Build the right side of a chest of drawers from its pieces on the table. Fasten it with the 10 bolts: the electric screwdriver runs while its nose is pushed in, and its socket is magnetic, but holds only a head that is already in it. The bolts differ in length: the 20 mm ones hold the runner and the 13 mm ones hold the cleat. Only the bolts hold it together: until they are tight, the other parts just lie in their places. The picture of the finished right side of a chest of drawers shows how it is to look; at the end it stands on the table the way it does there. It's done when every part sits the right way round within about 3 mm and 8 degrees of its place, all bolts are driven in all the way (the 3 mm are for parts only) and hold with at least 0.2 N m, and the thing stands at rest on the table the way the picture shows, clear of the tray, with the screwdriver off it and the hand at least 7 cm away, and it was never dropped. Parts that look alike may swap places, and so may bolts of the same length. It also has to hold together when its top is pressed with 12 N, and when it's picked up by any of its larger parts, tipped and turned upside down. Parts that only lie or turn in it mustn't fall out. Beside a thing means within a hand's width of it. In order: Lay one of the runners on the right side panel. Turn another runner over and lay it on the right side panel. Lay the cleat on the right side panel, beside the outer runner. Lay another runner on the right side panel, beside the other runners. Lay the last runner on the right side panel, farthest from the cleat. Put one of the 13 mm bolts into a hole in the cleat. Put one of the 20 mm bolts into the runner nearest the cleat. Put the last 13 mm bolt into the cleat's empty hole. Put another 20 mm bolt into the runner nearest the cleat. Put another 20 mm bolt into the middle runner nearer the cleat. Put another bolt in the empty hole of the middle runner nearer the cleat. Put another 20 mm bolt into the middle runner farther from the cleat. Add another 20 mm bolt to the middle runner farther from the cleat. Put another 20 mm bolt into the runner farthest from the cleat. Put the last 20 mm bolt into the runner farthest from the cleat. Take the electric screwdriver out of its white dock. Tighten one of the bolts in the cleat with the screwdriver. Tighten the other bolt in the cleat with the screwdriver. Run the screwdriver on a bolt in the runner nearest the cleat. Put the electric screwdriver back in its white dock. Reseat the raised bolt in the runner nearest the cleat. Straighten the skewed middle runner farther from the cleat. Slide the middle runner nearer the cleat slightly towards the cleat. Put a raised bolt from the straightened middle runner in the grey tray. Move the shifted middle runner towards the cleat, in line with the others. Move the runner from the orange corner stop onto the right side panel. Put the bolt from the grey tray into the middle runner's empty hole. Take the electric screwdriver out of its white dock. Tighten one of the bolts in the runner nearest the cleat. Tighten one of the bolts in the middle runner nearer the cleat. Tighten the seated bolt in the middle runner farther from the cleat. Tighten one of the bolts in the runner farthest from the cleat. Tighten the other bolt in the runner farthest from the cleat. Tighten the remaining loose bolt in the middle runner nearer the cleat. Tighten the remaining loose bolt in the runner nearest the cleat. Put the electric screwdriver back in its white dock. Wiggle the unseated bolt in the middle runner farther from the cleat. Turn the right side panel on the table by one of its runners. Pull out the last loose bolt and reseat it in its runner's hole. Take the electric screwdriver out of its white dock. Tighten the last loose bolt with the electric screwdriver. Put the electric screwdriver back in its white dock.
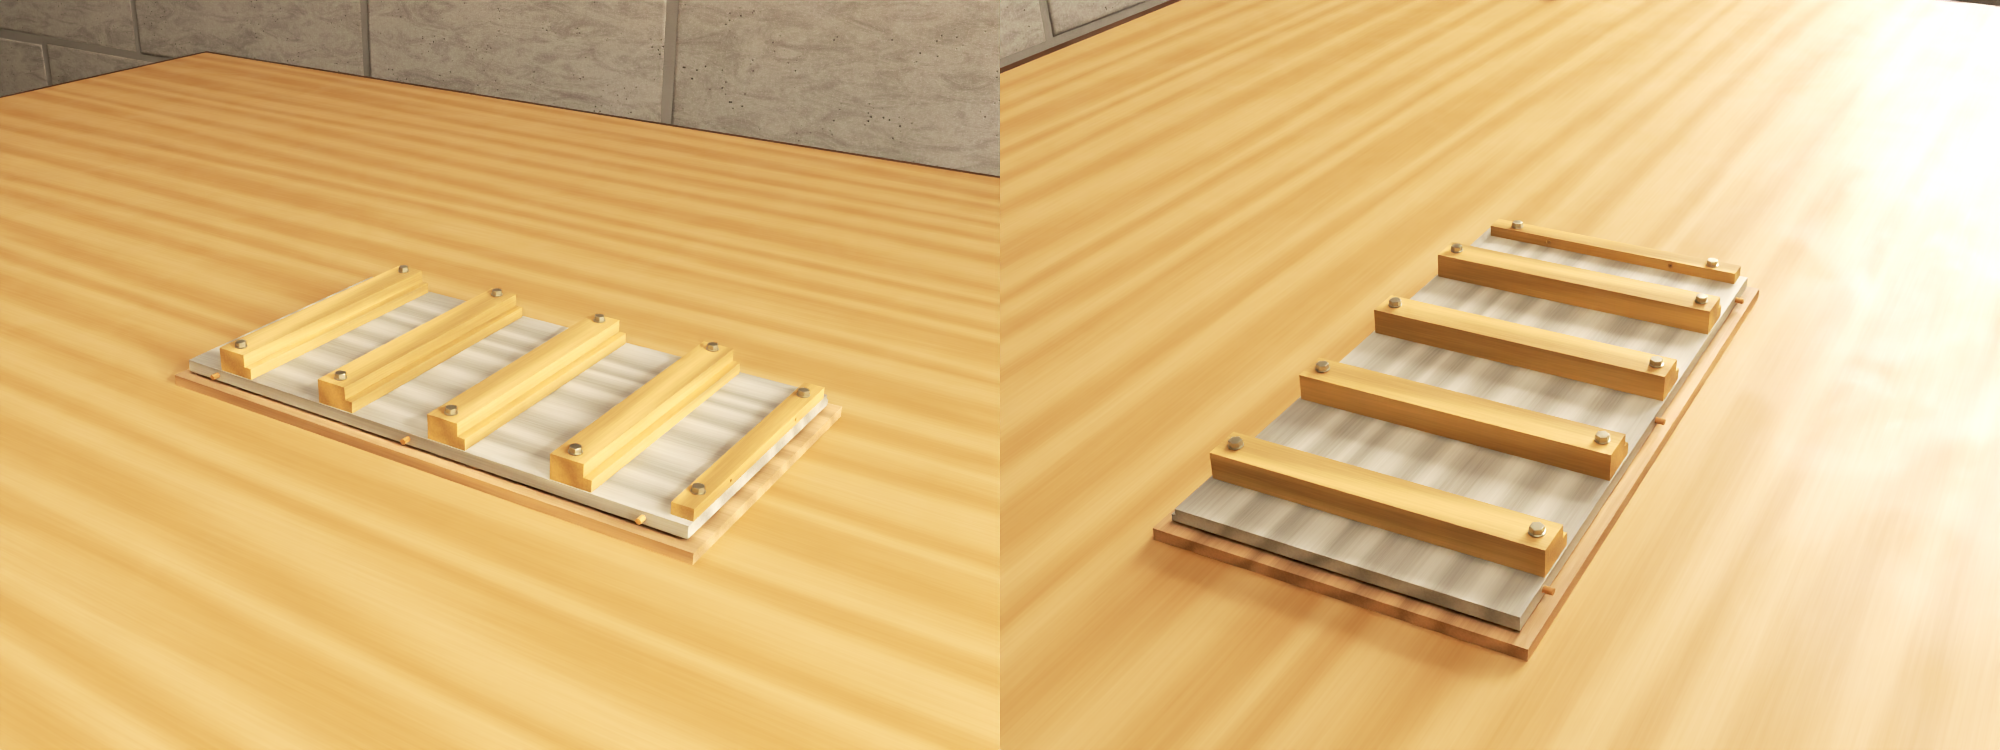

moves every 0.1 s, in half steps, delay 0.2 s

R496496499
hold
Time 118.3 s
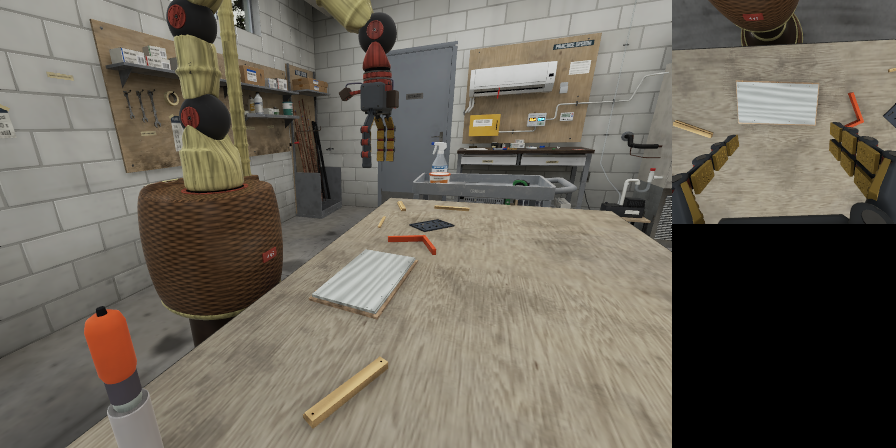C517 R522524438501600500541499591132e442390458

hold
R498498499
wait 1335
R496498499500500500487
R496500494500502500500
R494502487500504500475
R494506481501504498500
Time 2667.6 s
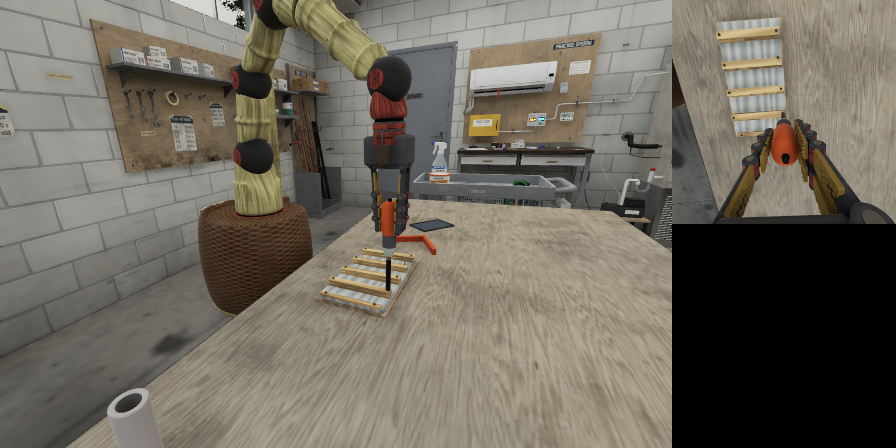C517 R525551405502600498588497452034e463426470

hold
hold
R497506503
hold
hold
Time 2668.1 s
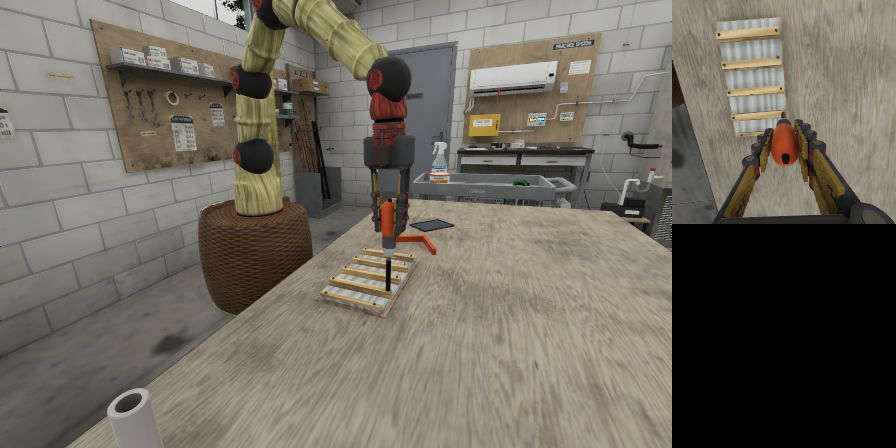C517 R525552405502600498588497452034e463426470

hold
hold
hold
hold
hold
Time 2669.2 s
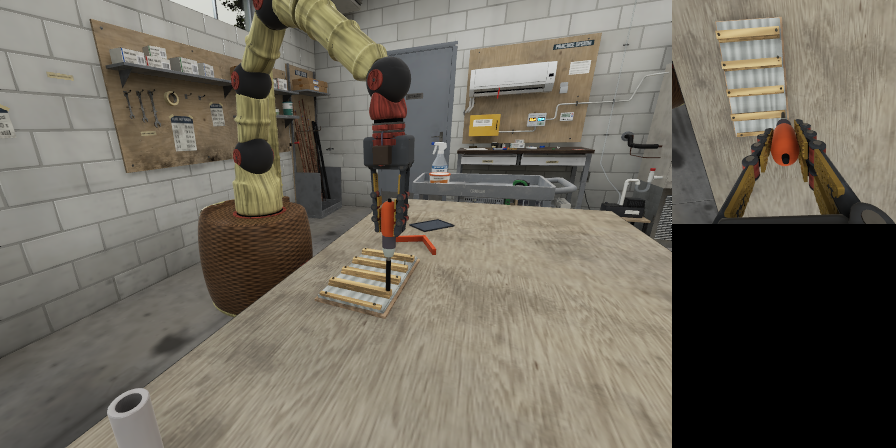C517 R525552405502600498588497452034e463426470

hold
hold
hold
hold
hold
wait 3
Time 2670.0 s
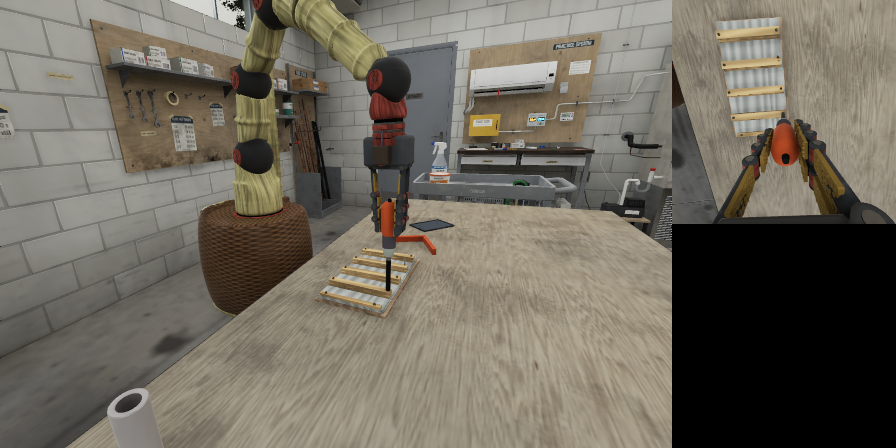C517 R525552405502600498588497452034e463426470

hold
hold
hold
hold
hold
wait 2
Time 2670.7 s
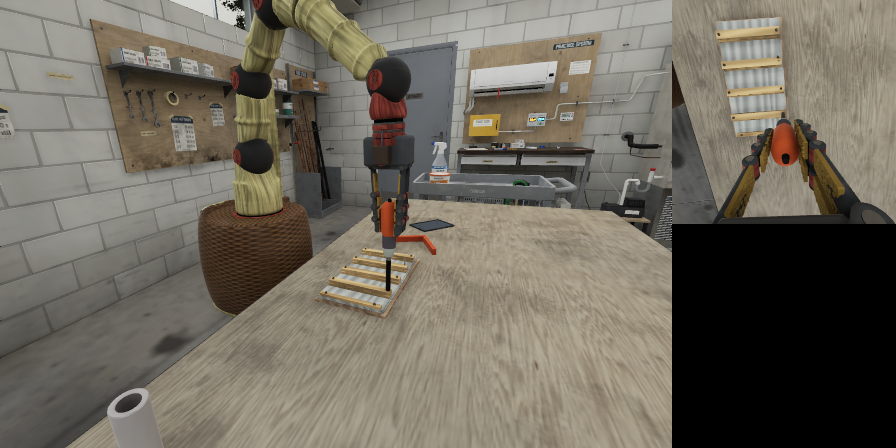C517 R525552405502600498588497452034e463426470

hold
hold
hold
hold
hold
hold
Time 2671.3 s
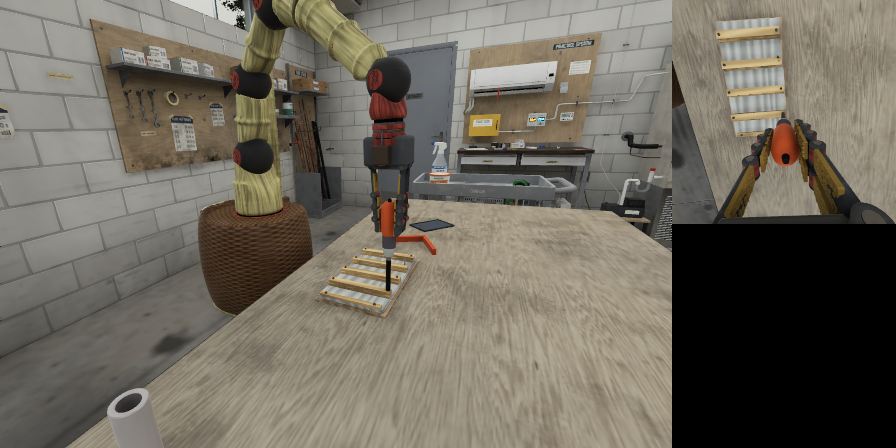C517 R525552405502600498588497452034e463426470

hold
hold
hold
hold
hold
hold
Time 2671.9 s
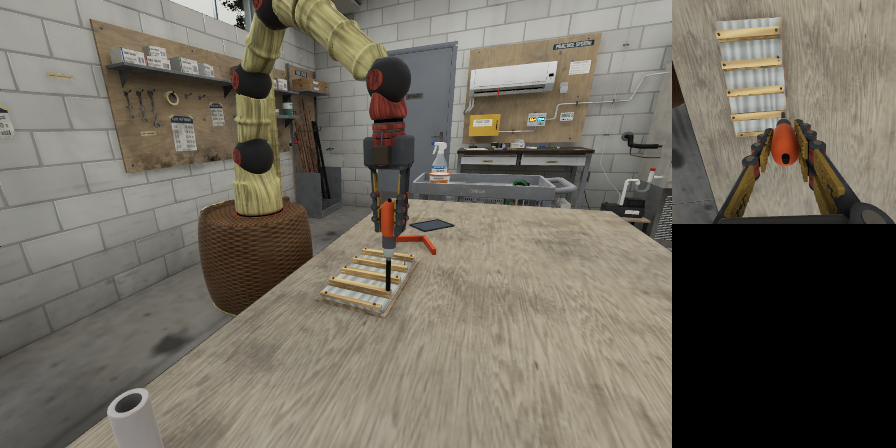C517 R525552405502600498588497452034e463426470

hold
hold
hold
hold
hold
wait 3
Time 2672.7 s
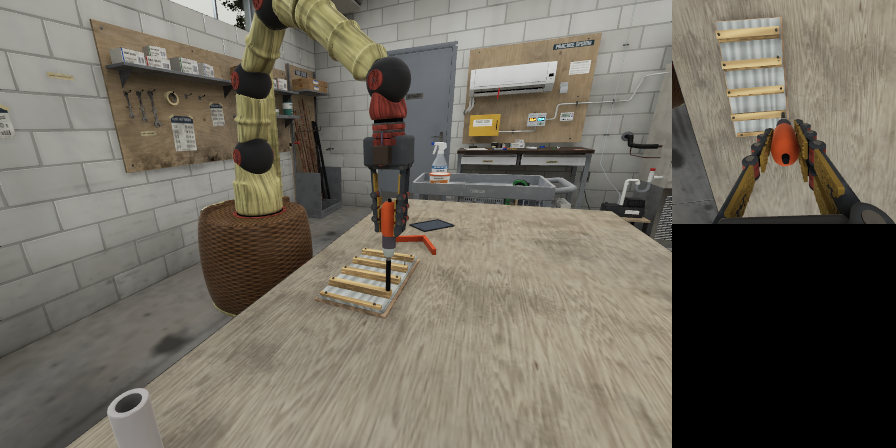C517 R525552405502600498588497452034e463426470

hold
hold
hold
hold
hold
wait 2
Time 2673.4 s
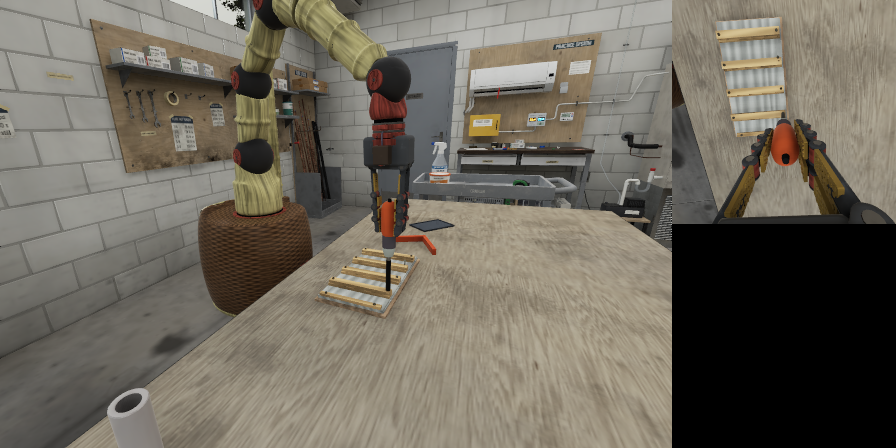C517 R525552405502600498588497452034e463426470

hold
hold
hold
hold
hold
hold
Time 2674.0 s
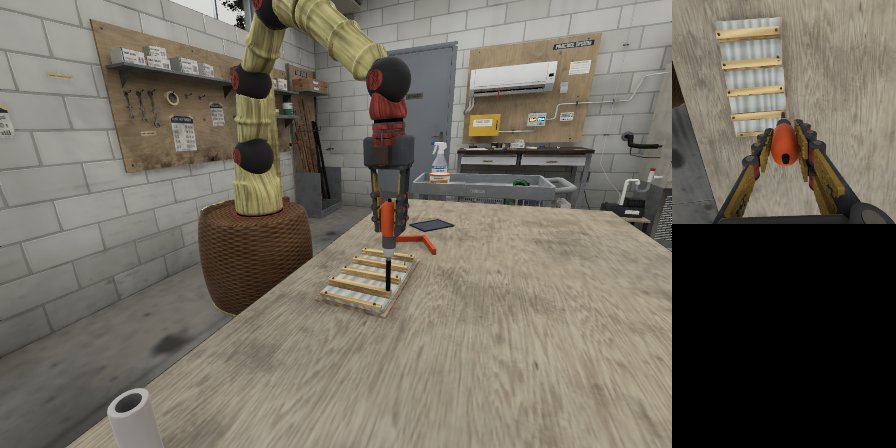C517 R525552405502600498588497452034e463426470

hold
hold
hold
hold
hold
hold
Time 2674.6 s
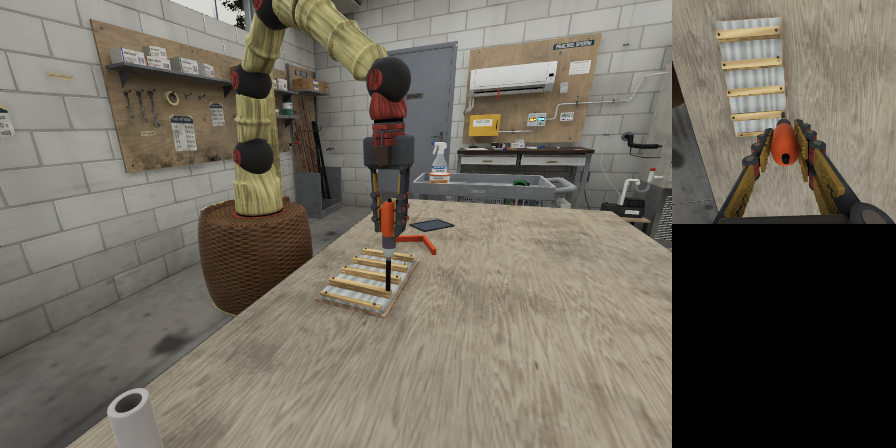C517 R525552405502600498588497452034e463426470

hold
hold
hold
hold
hold
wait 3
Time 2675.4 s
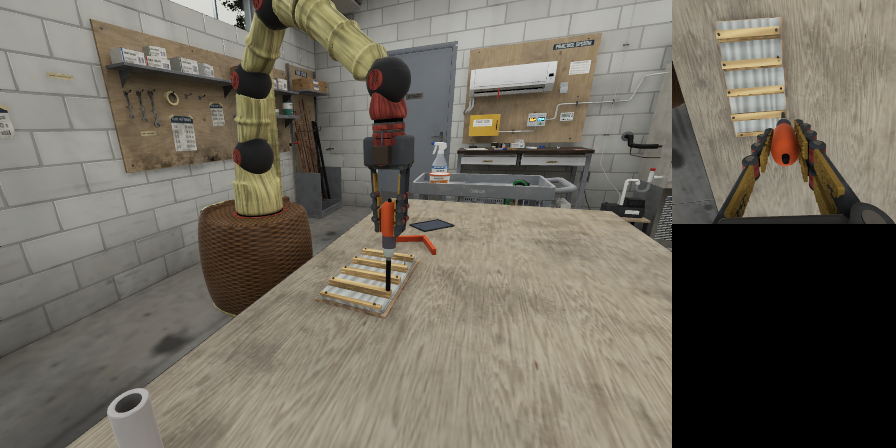C517 R525552405502600498588497452034e463426470

hold
hold
hold
hold
hold
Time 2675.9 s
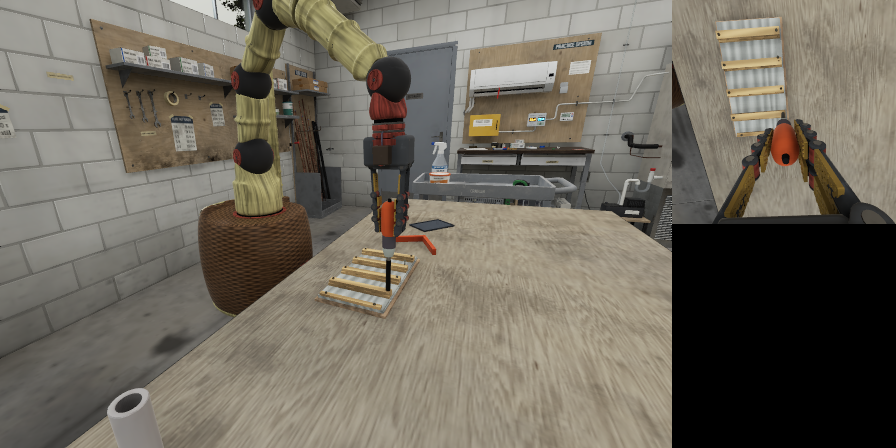C517 R525552405502600498588497452034e463426470

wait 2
R497502501
R497498501501500498500
R490496503498500493500
R480494507497500486500
R470494510496500477500
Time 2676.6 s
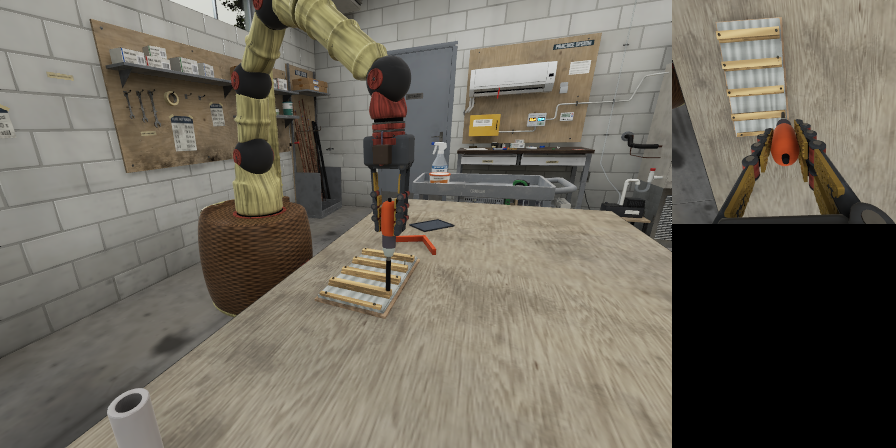C517 R525551405502600498588497452034e463426470

R463498512494500472500
R462500511494500472500
R460502510497500475500
R463500507497500480500
R465500508496500481500
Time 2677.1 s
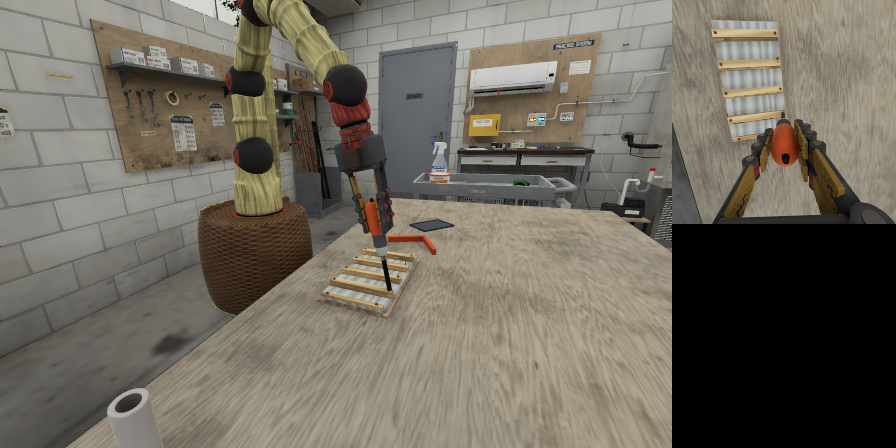C517 R518552407524597493585476453034e451422478

R476494506498500489500
R486490503500500496500
R496484500
R499478497501500503500
R492468486502500507500
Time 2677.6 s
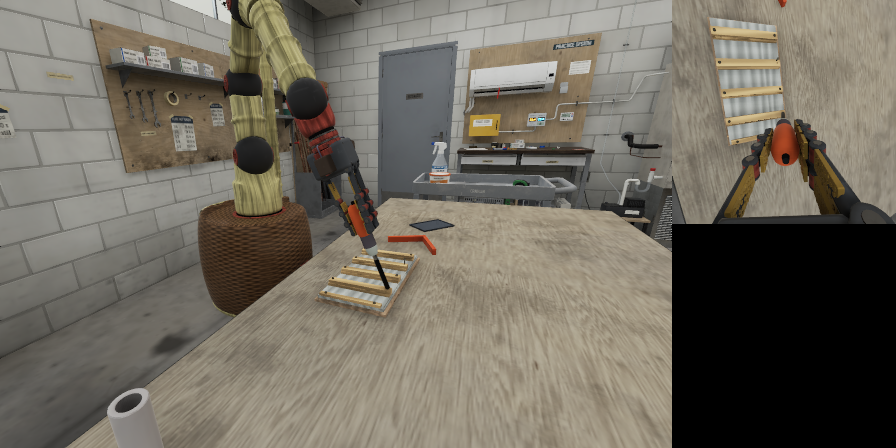C517 R510552408537592491580463453034e444421482

R478462472501500509500
R460464448502500511500
R444466429502500511500
R434472419502500511500
R432472414500500511500
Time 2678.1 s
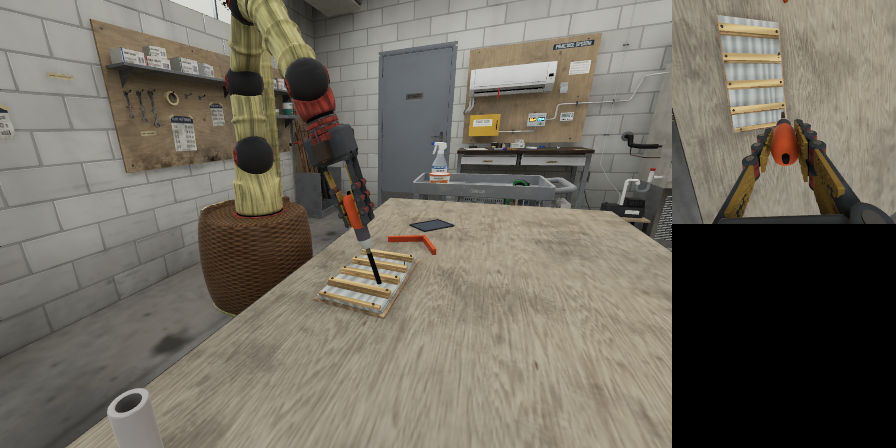C517 R506545401531595492583469453034e443420481

R432472414500500511500
R433470417500500511500
R433472419500500511500
R431472418500500511500
R431474416502500511500
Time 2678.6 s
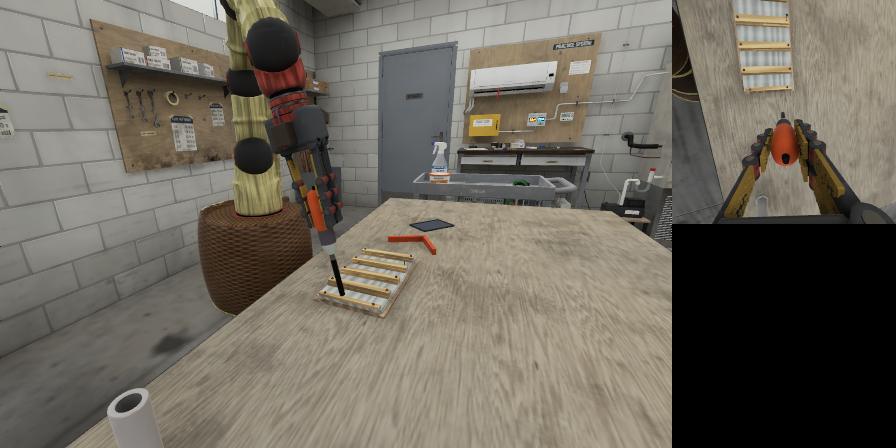C517 R489539379522597495586478453034e443422468

R432472414501500513500
R433472417499500513500
R434472419500502511500
R434472421500502511500
R433472419500500511500
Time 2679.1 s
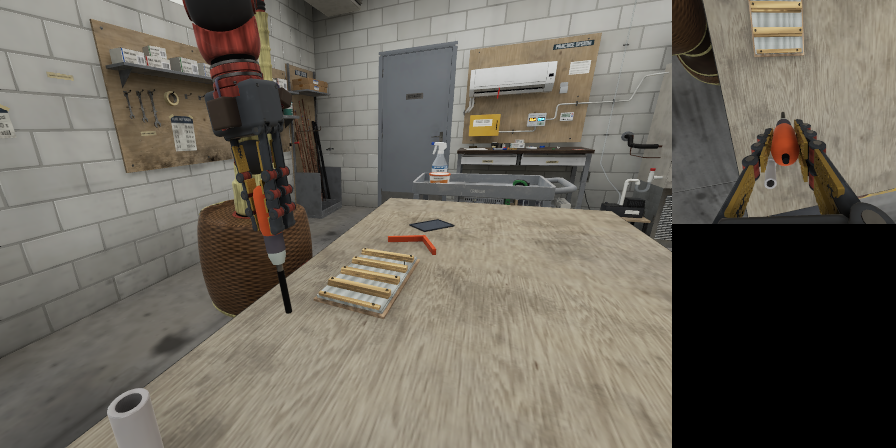C517 R471532356511599497587489453034e441427453

R433476417500500511500
R434480415499500508500
R433486417
R433490423499500502500
R441496437
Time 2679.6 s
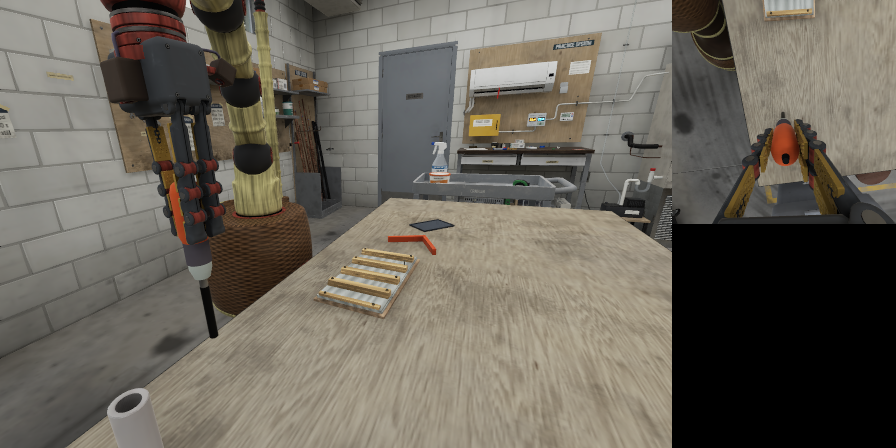C517 R454527333503600499588497452034e438437436

R455500451
R473502470
R486502486
R494500498497500501500
R497496501
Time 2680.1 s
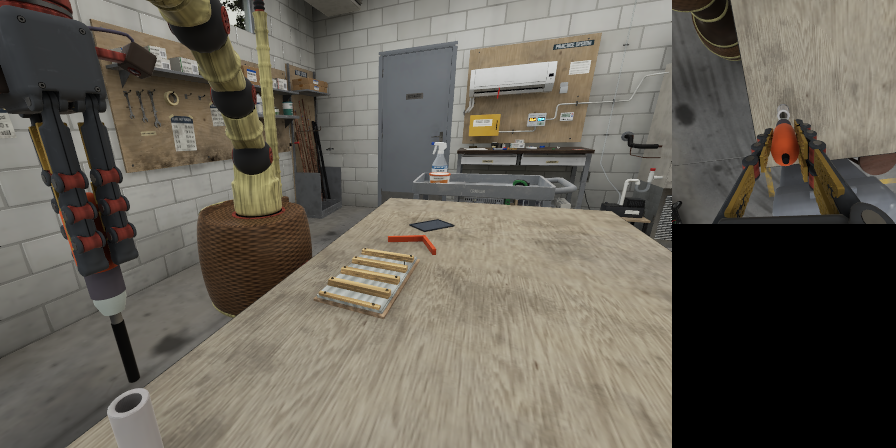C517 R440527317502600499588498452034e433450422

hold
hold
hold
hold
R499494504
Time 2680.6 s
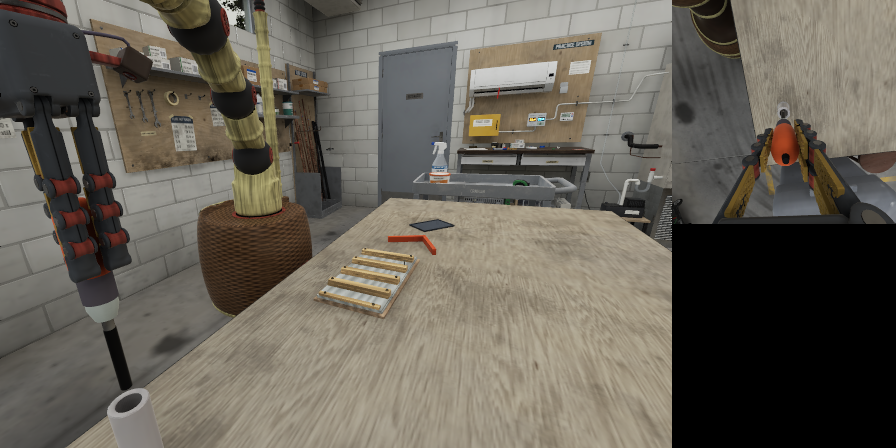C517 R440528316501600498588498452034e433450421

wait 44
R499496504
R499498502
R499502502
R499506502
R499510504
R499514504
